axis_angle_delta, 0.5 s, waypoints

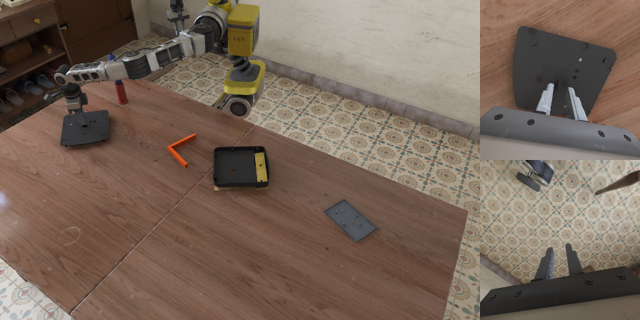R 352 -290 856, -1 0 -100, 74 68 -1, 23. L 495 497 826, 1 -4 -100, 45 -89 4, 26. Base. Camera -387 1496 1748, 15 -70 -70, -97 -22 1

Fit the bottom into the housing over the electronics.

right position: 0.0 0.0 0.0
left position: 0.0 -0.1 -2.7; rotation: 0.93 -0.36 -0.02 0.7
